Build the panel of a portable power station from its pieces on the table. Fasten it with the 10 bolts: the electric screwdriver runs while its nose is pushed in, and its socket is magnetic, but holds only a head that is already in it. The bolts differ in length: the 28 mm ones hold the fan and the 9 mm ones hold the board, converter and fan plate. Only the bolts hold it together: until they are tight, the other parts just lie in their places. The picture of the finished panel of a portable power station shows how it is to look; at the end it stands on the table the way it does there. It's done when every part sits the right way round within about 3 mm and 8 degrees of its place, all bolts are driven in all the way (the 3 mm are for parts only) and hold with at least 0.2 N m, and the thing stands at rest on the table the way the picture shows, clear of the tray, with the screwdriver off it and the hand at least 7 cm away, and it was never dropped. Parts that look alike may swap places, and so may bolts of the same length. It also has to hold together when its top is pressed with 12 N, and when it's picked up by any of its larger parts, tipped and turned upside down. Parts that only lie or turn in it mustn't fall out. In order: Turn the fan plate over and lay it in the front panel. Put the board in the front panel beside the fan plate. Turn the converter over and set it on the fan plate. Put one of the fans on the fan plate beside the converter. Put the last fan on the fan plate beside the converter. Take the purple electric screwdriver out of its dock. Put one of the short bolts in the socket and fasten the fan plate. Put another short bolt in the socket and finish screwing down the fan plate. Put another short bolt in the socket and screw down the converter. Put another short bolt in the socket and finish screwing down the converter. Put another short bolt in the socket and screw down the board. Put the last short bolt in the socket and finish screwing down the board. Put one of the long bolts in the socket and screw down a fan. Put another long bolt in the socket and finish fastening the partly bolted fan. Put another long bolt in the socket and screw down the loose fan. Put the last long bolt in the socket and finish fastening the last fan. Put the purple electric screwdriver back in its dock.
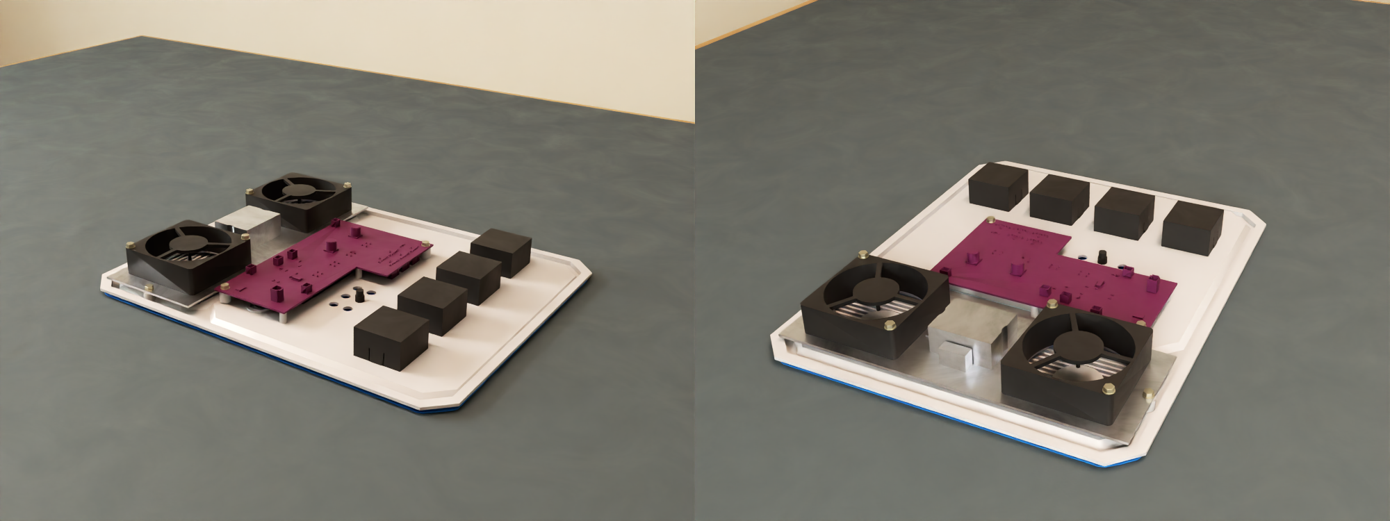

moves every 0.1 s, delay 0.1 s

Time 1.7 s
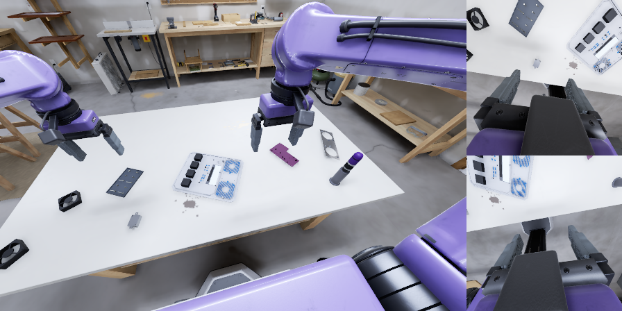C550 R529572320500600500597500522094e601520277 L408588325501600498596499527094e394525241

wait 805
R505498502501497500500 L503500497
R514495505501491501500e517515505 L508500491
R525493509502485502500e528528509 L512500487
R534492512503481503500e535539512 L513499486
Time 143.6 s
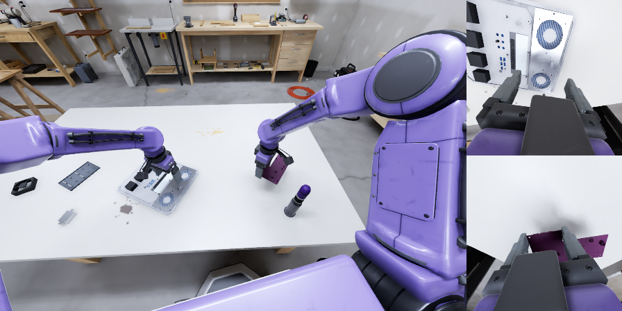C550 R535639348500600500557500582069e563523299 L438639338499600498594500465091e414535273

R486499503500497500500 L486499492500497500500 B500500525
R481499503500496500500 L482500490500496500500 B500500533
R479499503500496500500 L482500489500495500500 B500500540
R480500503500496500500 L483500489500496500500e488497490 B500500547
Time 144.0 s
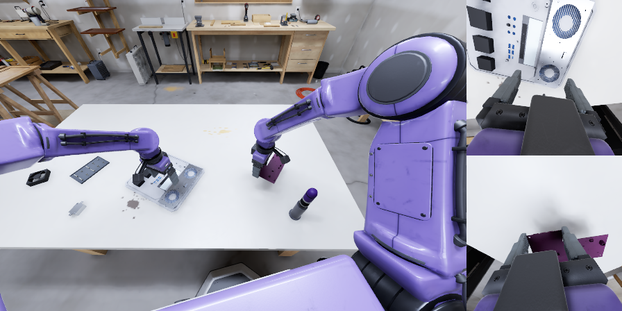C550 R531639349500600500554500584069e561523300 L434639336499600498595500468091e412534271

R481499503501496500500 L483500488500496500500 B500500554
R482500502501496500500 L484500488500496500500 B500500560
R482499502501496500500 L484500489500496500500 B500500566
R483499501500496500500 L485500489500496500500 B500500571
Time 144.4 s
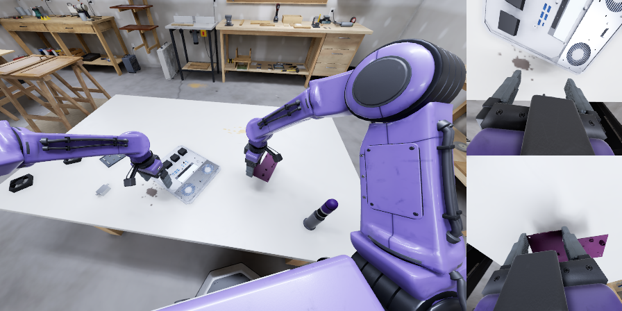C550 R525639350500600500550500587069e557525301 L428639332500600498596500473091e408533268

R485499501500497500500 L487499490500497500500 B500500576
R486499501500497500500 L489499491500497500500 B500500580
R487500500500497499500 L490499492 B500500584
R489499500 L491500492500498500500 B500500586
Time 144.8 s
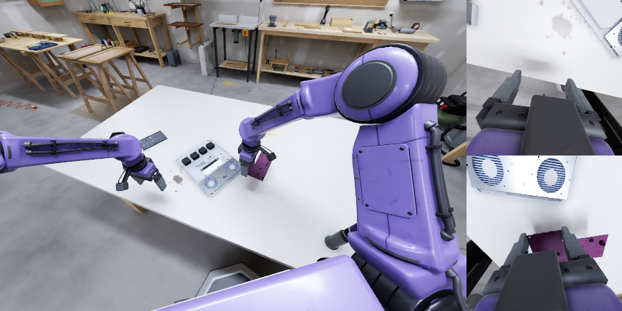C550 R519639350500600500546500589069e554526302 L423639328500600498597500477091e405531264

R491499500500498500500 L492500494500498500500 B500500588
R493499500 L494500495 B500500589
R495500500 L496499496 B500500590
L498499497500499500500 B500500590
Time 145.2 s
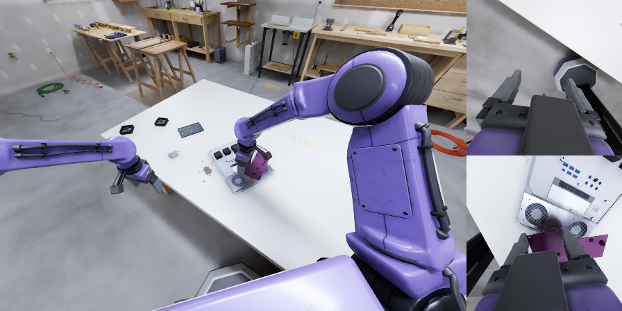C550 R516639351500600500544500590069e553527302 L420639326500600498598500479091e404531263

B500500589
L500500500 B500500587
R503499499 L502500501500501501500 B500500584
R505499499 L504500503 B500500581
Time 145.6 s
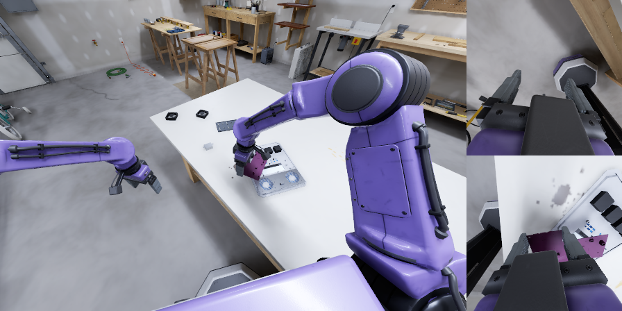C550 R515639351500600500544500590069e552527303 L420639325500600498598499480091e404531262

R508499499500501500500 L506500504 B500500577
R509500499500502500500 L508499505500502500500 B500500573
R510500499 L509499506 B500500568
R512500499500503500500 L510499507500503500500 B500500562
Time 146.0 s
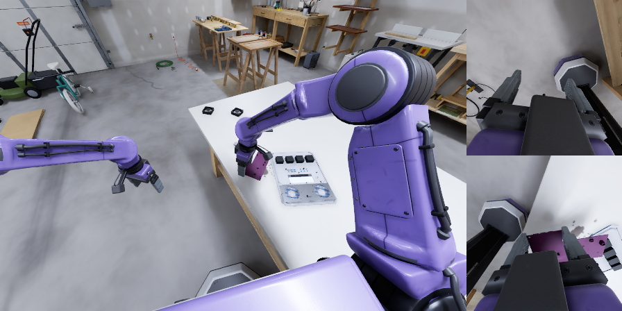C550 R517639351500600500545500589069e553527302 L421639327499600498598500479091e405531264

R514499499500503500500 L511500508500503500500 B500500555
R516499499500504499500 L513500509500503500500 B500500548
R517499498500503499500 L515500510500503500500 B500500542
R518500497500504500500 L516500511500504500500 B500500535
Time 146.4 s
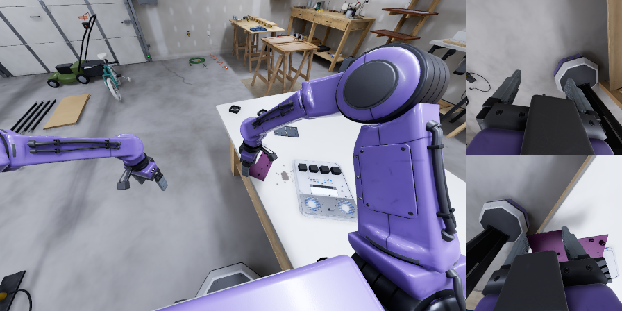C550 R522639350500600500548500588069e556526302 L425639330500600498597500475091e407532266

R518500497500504500500 L516500511500504500500 B500500527
R520500497500504500500 L518500511500504500500e506506509 B500500518
R521499497500504500500 L519499511500504500500 B500500510
R521500496500504500500 L519499512500505500500 B502500503
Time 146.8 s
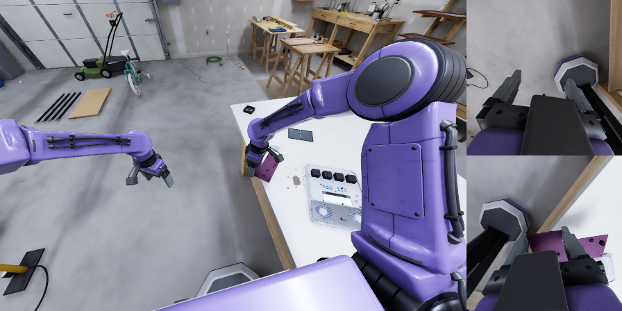C550 R528639349500600500552500585069e559524301 L431639333499600498596500471091e410533270

R519499496500504500500 L517500510500504500500 B508500500
R514500497500503499500 L513500508500503500500 B517500499
R509501500 L507501506500502500500 B528500500
L503502505 B538500500
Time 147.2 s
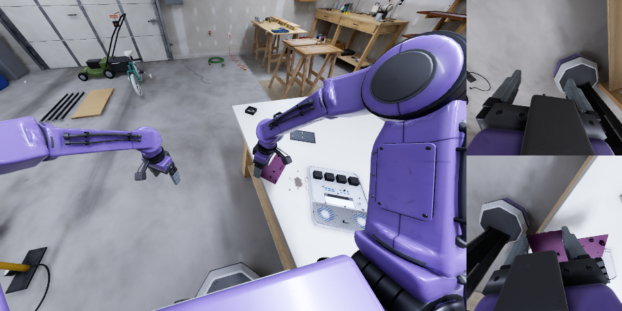C549 R534638349500600501556500583069e562523300 L436639337499600498594500466091e412535274

R501501502 B547500500
B554500499
B561500499
R501500500500501500500 L501500501 B566500499
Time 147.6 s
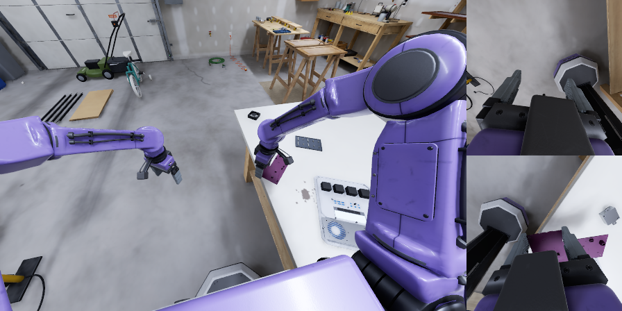C550 R535638348500600500557500583069e562522299 L437639338499600498594500465091e414535274

R500500501 L500500501 B570500500
B573500500
B574500500
B573500500
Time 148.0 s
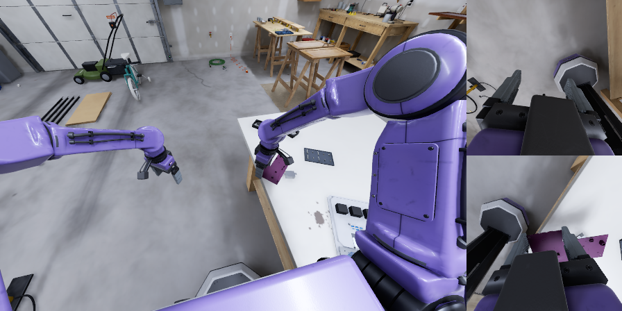C550 R536639348500600500557500582069e562522299 L438639338499600498594500465091e414535274

L500500500 B571500500
B568500500
B563500500
B556500500
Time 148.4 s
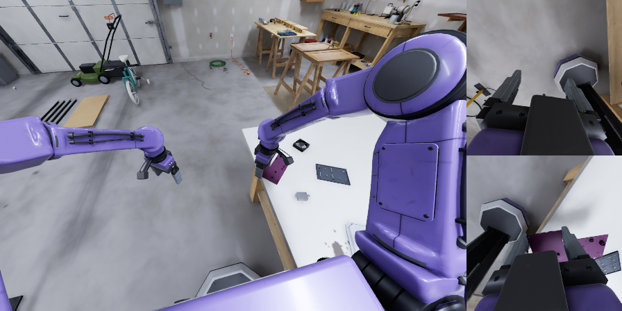C550 R536639348500600500557500582069e563522299 L438639338499600498594500465091e414535273

B548500500
B540500500
B531500500
B521500500
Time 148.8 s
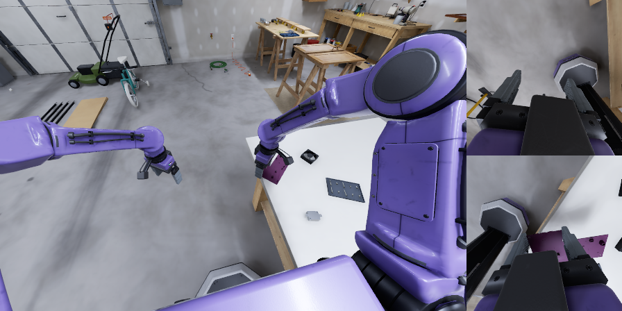C550 R536639348500600500557500582069e563522298 L438639337499600497594500465091e414535273

B510500500
L501498498 B503500497
R504498497 L504498499501501500500 B500500491
R509499496500502500500 L509499503500502500500 B500500481
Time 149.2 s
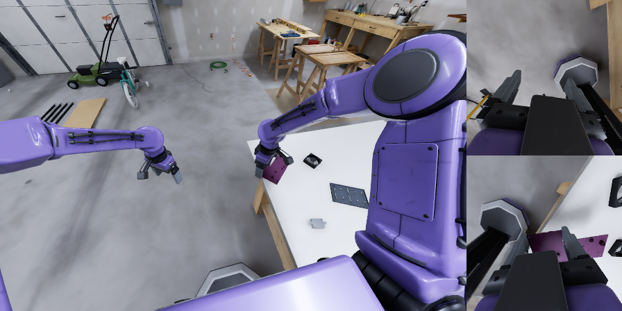C550 R536639348500600500557500582069e563522298 L438639338499600497594500465091e414535273

R516500497500503500500 L515500509500503500500 B500500472
R521501496500504500500 L520501512500504500500 B500500463
R523500495500505500500 L522500511500505500500 B500500455
R523499493500505500500 L522499509500505500500 B499500447
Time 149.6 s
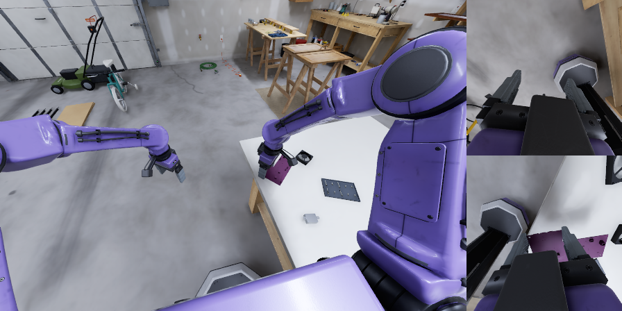C550 R540639347500600500560500580069e565521298 L442639340499600498593500462091e416536275

R521498493500505500500 L520498509500505500500 B499500440
R519500493500504499500 L519500508500504500500 B500500434
R517500494500504499500 L518500508500504500500 B500500428
R516500495500503499500 L516500507500504500500 B500500423
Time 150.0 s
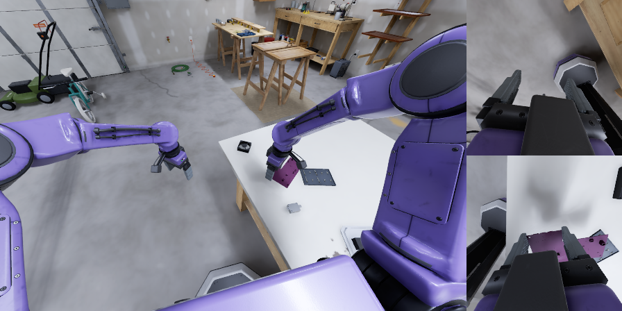C550 R547638345500600500564500577069e569520296 L449639344499600498590500456091e421539279

R515499495500503500500 L515500506 B500500419
R513499494500503500500 L513499504501503500500 B500500416
R510499495500503500500 L511500504 B500500413
R508500496 L508499503501502500500 B500500412
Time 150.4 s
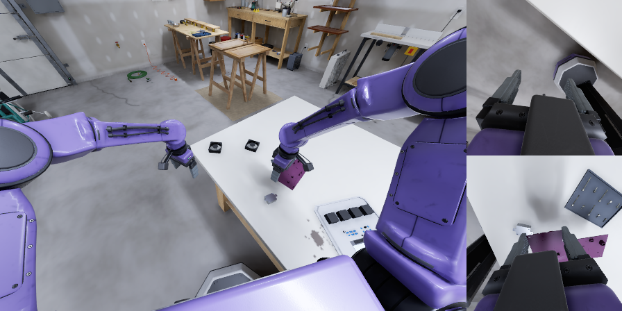C550 R553639343500600500567500574069e571519294 L454639346499600497588500453091e424540281

R505499498 L506500502 B500500411
R503500498 L503500501500501500500 B500500412
R501499499 B500500414
R499499500 L498499499 B500500417
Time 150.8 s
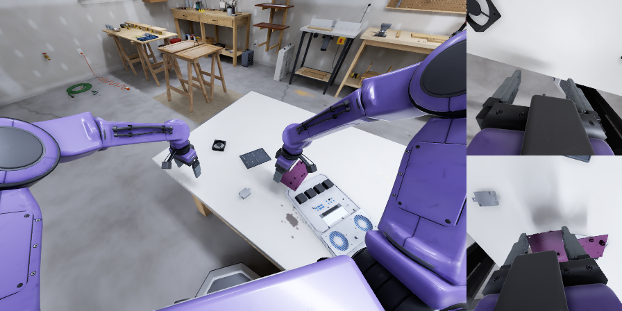C550 R555639342500600500568500573069e572519293 L457639347499600498587500451091e426541282

R496499501 L495500497500499500500 B500500420
R493499502500499500500 L493500496 B500500424
R491500503500498500500 L491500496500498500500 B500500430
R489500504500497500500 L489499496500497500500 B500500436
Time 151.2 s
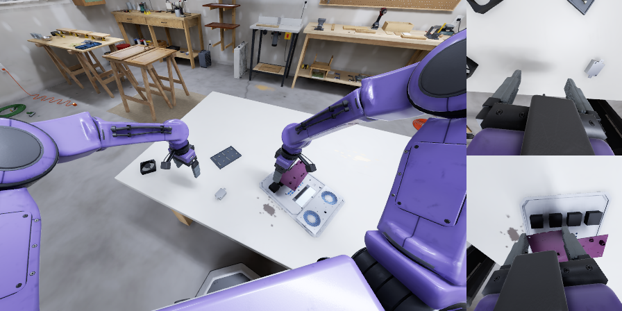C550 R554639342500600500568500573069e572519294 L455639346499600498588500452091e425540281

R487499504500497500500 L486499495500497500500e488497495 B500500443
R485499505500497500500 L484500493500497500500 B500500450
R482499505500497500500 L482500492500496500500 B500500458
R481500505500496499500 L481500491500496500500 B500500466
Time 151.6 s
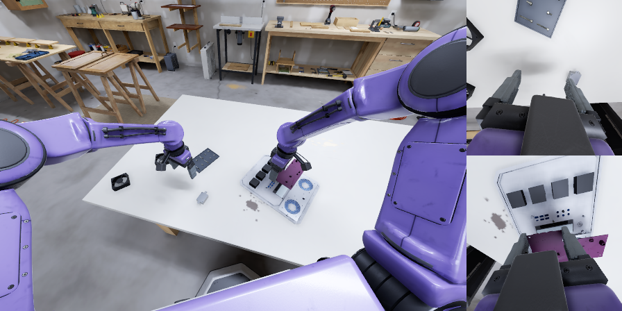C550 R550639344500600500566500575069e570520295 L451639345499600498589500455091e421540280

R480499506500495499500 L480500491500495500500 B500500475
R479499506500495500500 L479500490500495500500 B500500484
R477499506500495500500 L478500489500495500500
R477500505500495500500 L479500488500495500500
